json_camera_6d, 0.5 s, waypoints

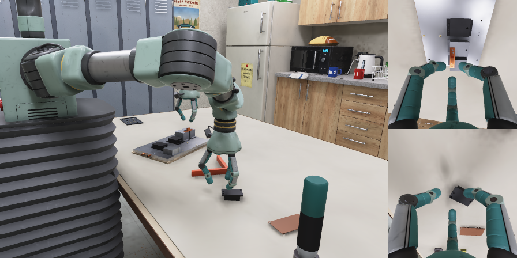R 81 145 830, -1 96 28, 100 3 -5, 52, tips 0 -34 147, 29 17 146, -29 17 146. L -22 -50 1300, -1 96 29, -100 -4 7, 30, tips 0 23 147, 20 -11 146, -20 -12 147. Base. Camera 421, 1 -96 -27
{"right": {"position": [0.081, 0.145, 0.830], "rotation": [0.054, -0.275, 0.960, 0.998, 0.029, -0.048], "gripper": 0.052, "thumb": [0.000, -0.034, 0.147], "index": [0.029, 0.017, 0.146], "middle": [-0.029, 0.017, 0.146]}, "left": {"position": [-0.022, -0.050, 1.300], "rotation": [-0.081, 0.291, -0.953, -0.997, -0.038, 0.073], "gripper": 0.030, "thumb": [0.000, 0.023, 0.147], "index": [0.020, -0.011, 0.146], "middle": [-0.020, -0.012, 0.147]}, "base": [0.000, 0.000, 0.000]}

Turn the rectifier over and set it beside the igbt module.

{"right": {"position": [0.080, 0.179, 0.840], "rotation": [0.054, -0.270, 0.961, 0.999, 0.023, -0.049], "gripper": 0.052, "thumb": [0.000, -0.034, 0.147], "index": [0.029, 0.017, 0.146], "middle": [-0.029, 0.017, 0.146]}, "left": {"position": [-0.022, -0.050, 1.300], "rotation": [-0.081, 0.291, -0.953, -0.997, -0.038, 0.073], "gripper": 0.030, "thumb": [0.000, 0.022, 0.147], "index": [0.020, -0.011, 0.147], "middle": [-0.020, -0.012, 0.147]}, "base": [0.000, 0.000, 0.000]}
